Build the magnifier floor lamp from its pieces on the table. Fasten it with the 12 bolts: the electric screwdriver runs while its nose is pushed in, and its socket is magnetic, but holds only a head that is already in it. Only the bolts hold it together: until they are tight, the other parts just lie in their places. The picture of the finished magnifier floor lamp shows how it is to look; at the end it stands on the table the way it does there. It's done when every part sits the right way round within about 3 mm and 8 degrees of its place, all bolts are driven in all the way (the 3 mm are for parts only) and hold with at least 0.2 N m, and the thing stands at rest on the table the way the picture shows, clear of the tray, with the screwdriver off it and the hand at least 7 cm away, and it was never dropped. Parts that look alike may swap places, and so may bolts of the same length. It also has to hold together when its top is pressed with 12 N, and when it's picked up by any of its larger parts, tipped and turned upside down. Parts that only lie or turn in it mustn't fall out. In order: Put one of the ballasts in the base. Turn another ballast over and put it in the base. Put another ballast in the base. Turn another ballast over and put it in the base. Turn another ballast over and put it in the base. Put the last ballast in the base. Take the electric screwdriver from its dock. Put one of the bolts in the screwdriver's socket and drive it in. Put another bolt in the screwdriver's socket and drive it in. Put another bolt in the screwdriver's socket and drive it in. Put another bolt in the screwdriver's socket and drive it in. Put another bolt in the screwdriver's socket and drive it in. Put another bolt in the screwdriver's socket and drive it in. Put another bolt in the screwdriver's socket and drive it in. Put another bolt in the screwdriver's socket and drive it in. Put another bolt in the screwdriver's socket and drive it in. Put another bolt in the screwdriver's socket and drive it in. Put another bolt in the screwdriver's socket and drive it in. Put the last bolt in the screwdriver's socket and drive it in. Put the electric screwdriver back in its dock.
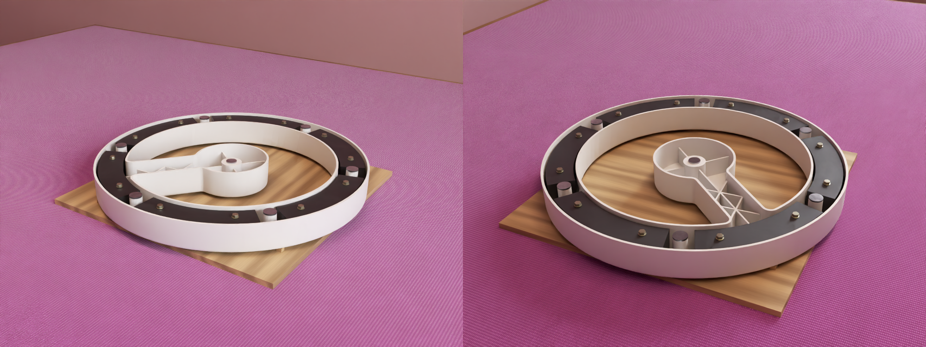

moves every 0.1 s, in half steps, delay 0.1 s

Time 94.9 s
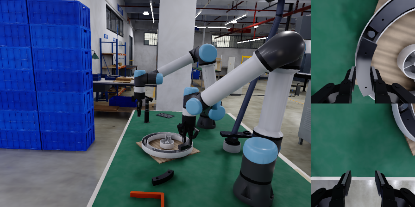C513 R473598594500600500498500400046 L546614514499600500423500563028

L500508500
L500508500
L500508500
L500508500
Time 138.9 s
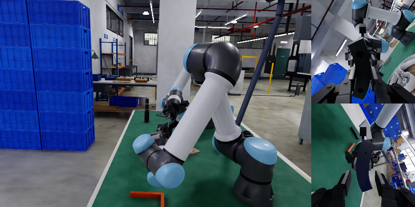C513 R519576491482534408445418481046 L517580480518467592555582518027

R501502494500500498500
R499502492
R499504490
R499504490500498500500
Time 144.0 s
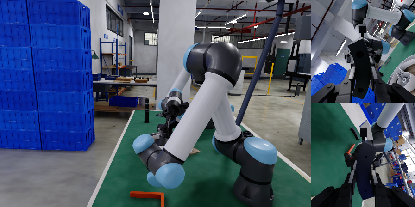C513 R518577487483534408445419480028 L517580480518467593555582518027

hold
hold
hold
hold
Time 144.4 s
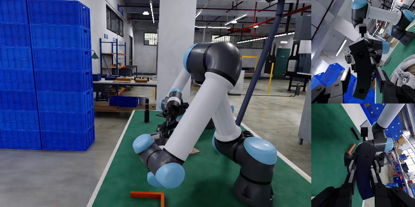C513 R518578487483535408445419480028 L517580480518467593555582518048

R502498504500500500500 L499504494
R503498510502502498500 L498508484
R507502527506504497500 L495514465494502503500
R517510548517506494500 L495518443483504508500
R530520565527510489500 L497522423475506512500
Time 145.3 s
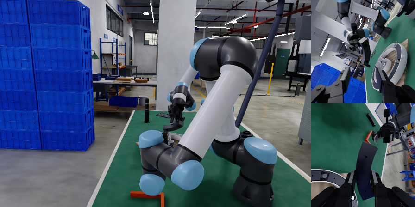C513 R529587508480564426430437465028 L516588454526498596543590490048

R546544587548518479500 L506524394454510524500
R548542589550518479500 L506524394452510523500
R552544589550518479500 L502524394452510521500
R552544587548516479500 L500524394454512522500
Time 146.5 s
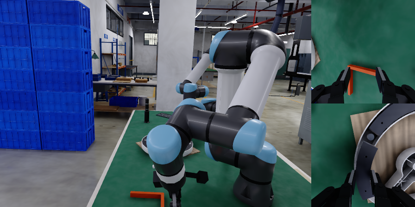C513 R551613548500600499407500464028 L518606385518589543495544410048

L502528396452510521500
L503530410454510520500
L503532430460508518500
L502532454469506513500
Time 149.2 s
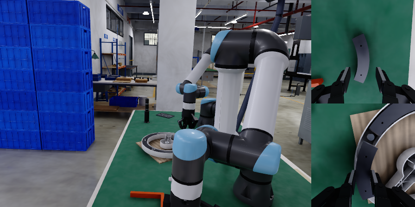C513 R551613548500600499407499464028 L519617359500600500482500402048

R500500500500500498500 L500506500
R502502500 L502508500
R502502500 L502510498498502500500
R502504500500498500500 L502510498
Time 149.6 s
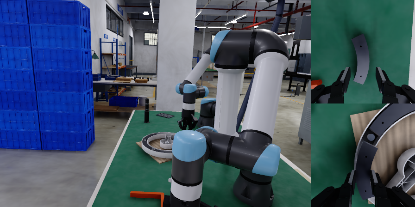C513 R552614548501600500407500464028 L519619359500600499482499402048

R500506500 L502510500
R500506500 L502512500
R500508500 L502512500
R500508500 L502512500
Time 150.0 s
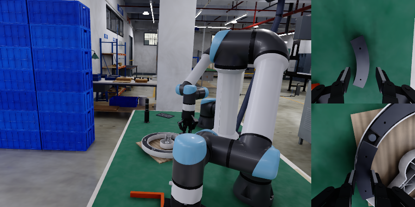C513 R552616548501600500407500463028 L519621359500600498481498402048

R502508500 L502510500
R500508500 L502510498
R500508500 L502510498
R500506500 L502512500
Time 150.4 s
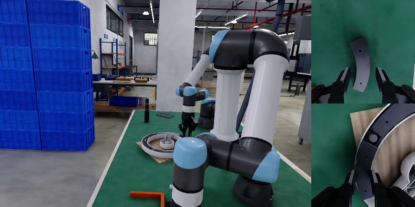C513 R552618548501600500407500463028 L520623358500600498481498402048

R500504500 L500510500
L500506500
R500498500500500500515 L500502500500500500460
R500496500500500500506 L500502500500500498460
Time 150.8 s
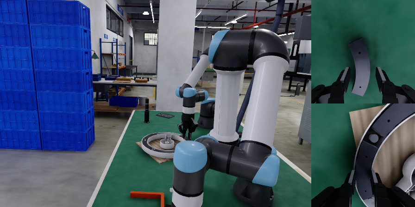C513 R552620548501600500407500463028 L520625358500600498481498402048

L500500500500500498460
L500500498500500500472
hold
L500500500
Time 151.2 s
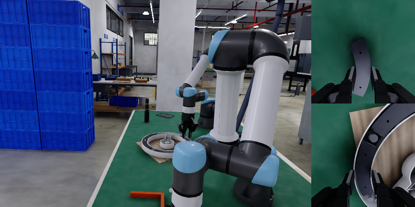C513 R552619548501600500407500463034 L520625358500600498481498402028

hold
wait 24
R500494500498500500500 L500494500
R500486500496502500500 L500484500
R498464500488504499500 L500466500500504500500
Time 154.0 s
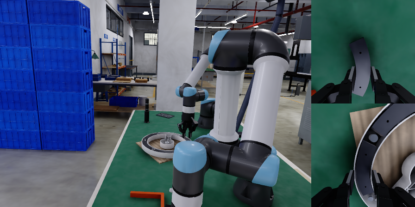C513 R552618548501600498407500464034 L520624359500600498481498402028

R494442497480504496500 L500446502500508500500
R489420505472504495500 L499438512498518500500
R491406513467506493500 L501442530500528500500
R490398519463508492500 L501460556500534500500
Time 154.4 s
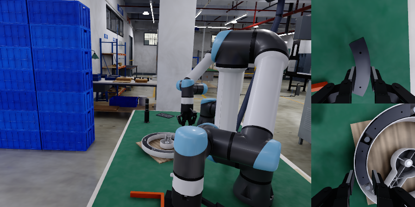C513 R550601549503598478405496468034 L520613362500600498468498405028

R488396519463508492500 L498476580500538500500
R488394517463508492500 L501486599500542498500
R486396517461508490500 L504488603502544498500
R486398521461506490500 L504492603502544500500
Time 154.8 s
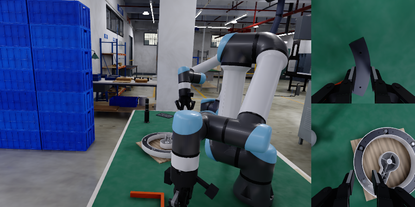C513 R548579553505587451403492475034 L520610381500600498441498420028

R485400527461506490500 L502494603502542500500
R478420540463506490500 L500496602502542500500
R467444555461508492500 L502496609502544500500
R459470570461508490500 L504498609502542500500
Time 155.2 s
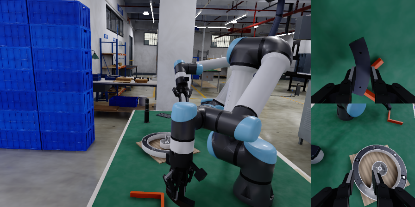C513 R543562561506569428402491483034 L521609404499600498418498443028

R454486586461506490500 L504496609500542500500
R449494592461506492500 L503498611502544498500
R447498591461506492528 L500498608502542500500
R445498593461506490500 L501498613502542500500
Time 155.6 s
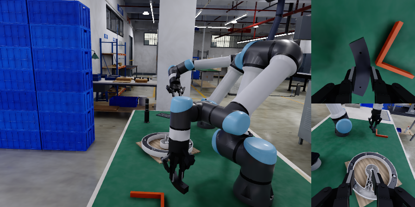C513 R533559580504546411401492492035 L522609428499600498404498472028

R445494591461506490500 L503496613502542500500
R445498593461506490500 L501496611502544498500
R445504593461504492500 L498494606502544498500
R445504593463504492500 L498496602502542498500
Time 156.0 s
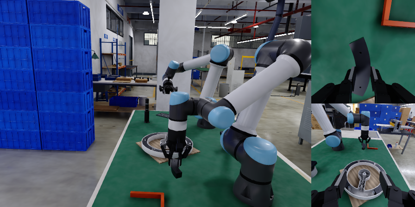C513 R521559601500519402400496499062 L522609452499600498400499505028

R447502591467504493500 L498498600504542500500
R449500594476502496500 L502496603504542500500
R450498598484500496500 L504494609502542500500
R450498598 L504494609502542500500
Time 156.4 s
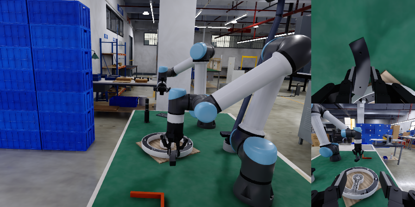C513 R510558621498502400400499502062 L523609475499600498407499536028

R450502598 L504494605502542498500
R452504598496500500500 L504492605502544498500
R453504596 L504490609502544500500
R451502594 L499492612504542500500
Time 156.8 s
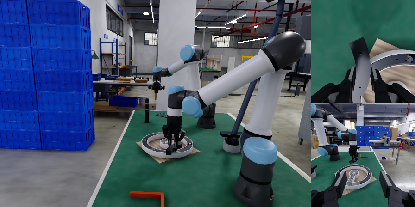C513 R500559642498501400400500502062 L524607498499600499423500564028

R449502594 L497496616504542500500
R454522580 L497500614502542498500
R462548563 L501500615502544500500
R472572543 L501498613502544500500
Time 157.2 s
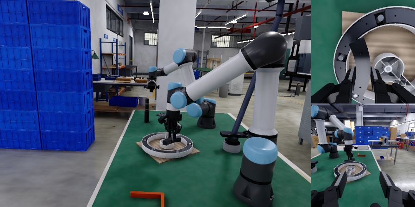C513 R490563659498501400400500502062 L525608522499600499448500585028

R483590533 L501496613502542500500
R487600527 L497496610502542498500
R487604527 L496496608502542498500
R486600523 L495496610504542500500
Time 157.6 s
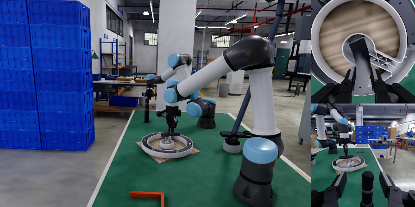C513 R487584666498499400400500502062 L525607546500600500477500597028

R487590515 L498496608504542500500
R490572503502500500500 L499504596502540500500
R493552489 L499516576502536500500
R496528483 L497524548502526500500
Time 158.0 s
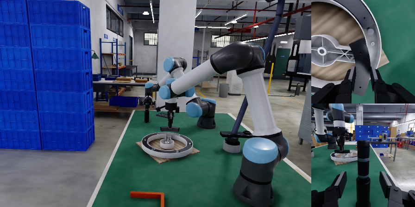C513 R485600666498499400400500502062 L526609566500600500507500600028

R498512484 L498524526502516500500
R499502490 L497516512502508500500
L498506504
hold
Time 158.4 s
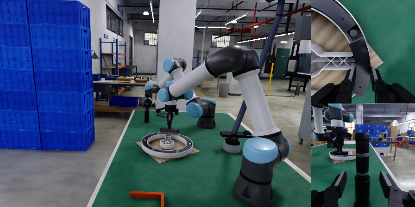C513 R484601664498500400400500502062 L526612570500600501515499599028

hold
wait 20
R500500498 L500498500
R500500496 L500500500498500502500
R501498492 L500502498
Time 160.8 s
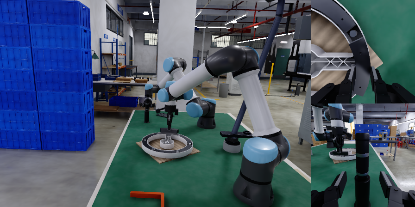C513 R484601664498500400400500502062 L525613570500600501515499599028

R501498490502500500500 L500504498
R501498490 L500506498500498500500
R501498490 L500506498
R501498488 L500506498
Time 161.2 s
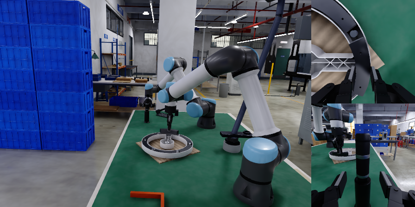C513 R484601662498501400400500502062 L525614570499600500514500599028

R501498488 L500508500
R501498488 L500508500
R499498490 L500508500
R499498490 L498508500
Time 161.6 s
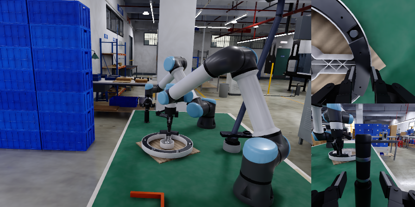C513 R485600659498500400400500502062 L525617569500600500514500599028

R501500488 L500508500
R501500488 L500506500
R499500488 L500504500
R499498488 L500502500
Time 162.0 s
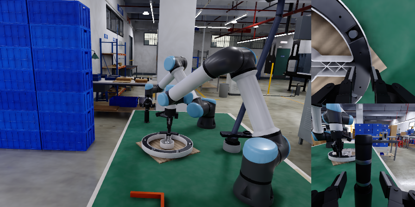C513 R485600657498501400400500502062 L525619569500600500514500599028

R499498488 L500498500500500500515
R499500490 L500500500500500500506
R501502490
R501500492
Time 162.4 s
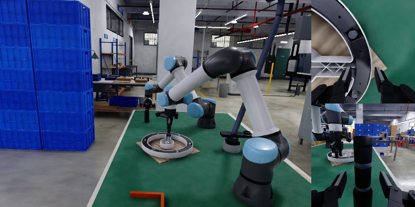C513 R484600654498501400400500502062 L525619569499600500514500599033

R501500494
R500500496
R500500498500500500460
R500500500500500500460
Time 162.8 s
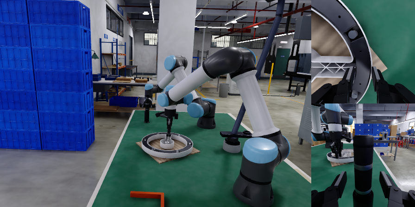C513 R485600653498501400400500502062 L525619569499600500514500599034

R500500500500500500460
R500500500500500500467
hold
hold
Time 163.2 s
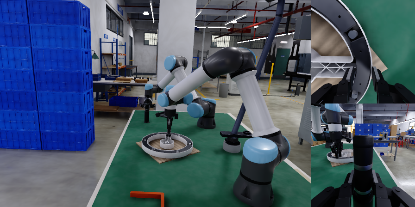C513 R485600653498501400400500502028 L525619569500600500514500599034

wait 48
R500496500
R500488500
R500474500
R502458500
R502442500 L500494500500498500500
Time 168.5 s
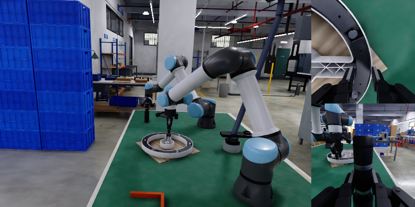C513 R485597653498501400400500502028 L525619569500600500514500599034

R500432500 L500482502500490500500
R500426498 L497464508500478500500
R504422496500498500500 L496442516500462500500
R511434487498494500500 L495426528500450500528
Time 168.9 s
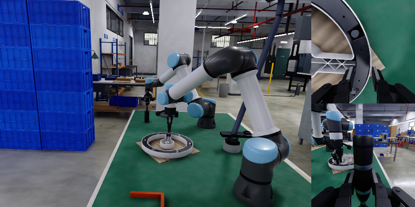C513 R485582653498501400400500502028 L525614570499600500502500600034

R521452470498488500500 L496414542500440500500
R533474449498484500500 L497412552500436500500
R547494428498480500500 L495408554500434500500
R558508417498476500500 L489410551500434498500
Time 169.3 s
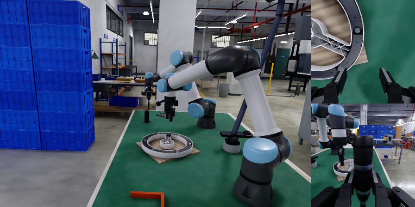C513 R491573645507501400400500493028 L524595580499600500458499591062

R563514414500476500500 L487410551500434498500
R561514413502476500500 L489410553500434500500
R556514415502476500500 L493408556500434500500
R556514415500474500500 L493408552500434500500
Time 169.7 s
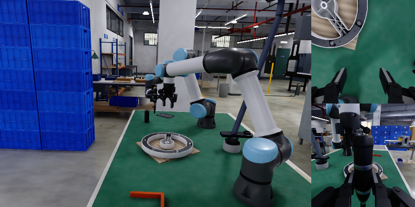C513 R504576626525500403403500475028 L522575591499600500419499559062

R556516415500476500500 L491416547500436500500
R556520417502476500500 L490434541500440500500
R549518426502480500500 L493462531500450498500
R540514438500484500500 L496484522502462498500
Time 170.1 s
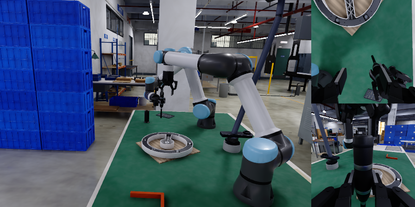C513 R516580608542500409409500458028 L520559601499600500401499517062

R526510458500490500500 L499502512502478500500
R512506477502494500500 L502510504500490500500
R505502490
L500502500
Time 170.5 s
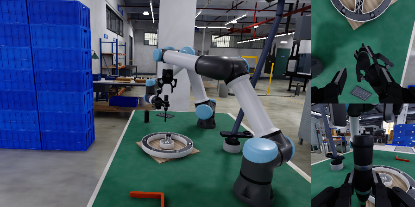C513 R521582599548500412412500452028 L520559603499600500400499501062

hold
hold
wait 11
L500502500
L500506496
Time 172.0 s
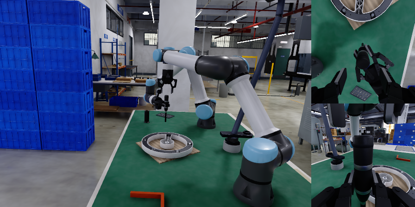C513 R521582599548500412412500452028 L520559603499600500400499502062

L501514492
L499520488500500498500
L499526488
L499528492
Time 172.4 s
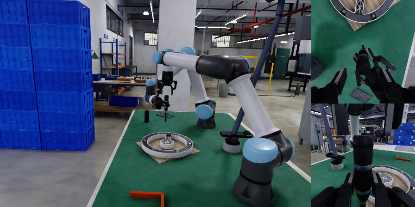C513 R521582599548500412412500452028 L520563601500600500400500502062

L501528494
L500526498
L500524500
L500522500
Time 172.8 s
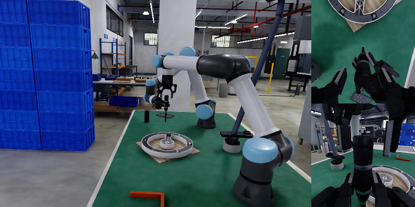C513 R521582599548500412412500452028 L520569600500600500400500502062

L500514500
hold
L500500500500500500460
L500500500500500500460
